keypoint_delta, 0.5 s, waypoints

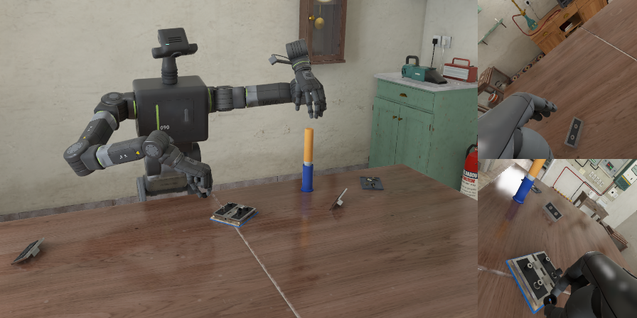R -122 581 1336, 19 98 1, 98 -19 -1, 4, tips 16 33 124, 16 58 126, 7 45 63, -10 43 56, -22 41 51. L 222 359 1518, -1 100 0, -33 0 94, 96, tips 15 12 123, 21 -106 124, 4 -106 125, -13 -107 122, -28 -104 102. Base. Camera 671, -1 33 94, 100 2 0

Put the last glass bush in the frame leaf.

R550531508508498498499499498t501512496i502488496m500500501r500500500l501499501 L500500500 B500500500
